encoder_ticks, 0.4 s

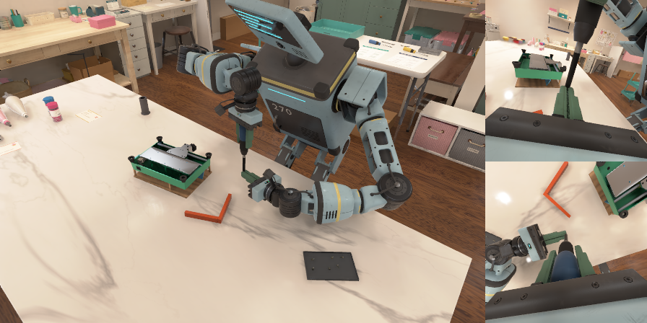R joints 141 8 -89 92 -72 93 -86, 454 32 244, 2 0 -100, -17 -99 -1, 34. L joints 83 46 -71 101 -29 46 -92, 457 42 112, -14 -99 -7, -99 14 0, 2. Torso joints 343. Base. Camera 1126 597 827, -61 -52 -60, -65 76 1
3650,2143,1038,3090,1232,3110,1068,34,2995,2571,1237,3202,1723,2572,996,2,343,0,0,2048

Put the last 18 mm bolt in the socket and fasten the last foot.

3650,2142,1037,3089,1234,3112,1068,0,2995,2571,1237,3201,1723,2572,995,16,343,0,0,2048
